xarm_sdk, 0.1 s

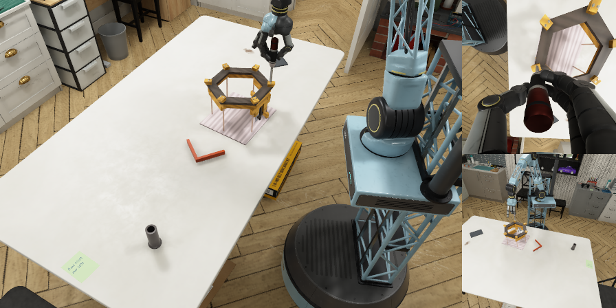R 461 -387 345, 3 -1 -100, 96 -28 4, 15, tips 0 -24 175, 30 11 175, 0 15 177, -30 95 176. Base. Camera 464 934 1154, 9 -67 -73, -99 -13 0
arm.set_servo_cartesian([461.1, -387.3, 345.3, 177.9, 0.2, 73.9])
arm.set_gripper_position(83)
arm.move_thumb(0.0, -23.6, 174.5)
arm.move_index(30.3, 10.7, 175.5)
arm.move_middle(0.0, 14.7, 176.8)
arm.move_ring(-30.3, 94.8, 176.1)
base.move(0.0, 0.0, 0.0)

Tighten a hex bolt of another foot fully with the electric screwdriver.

arm.set_servo_cartesian([460.1, -387.5, 344.2, 178.1, 0.3, 73.8])
arm.set_gripper_position(3)
arm.move_thumb(0.0, -4.1, 167.1)
arm.move_index(30.3, -2.3, 169.6)
arm.move_middle(0.0, -5.0, 168.0)
arm.move_ring(-30.3, 94.7, 176.1)
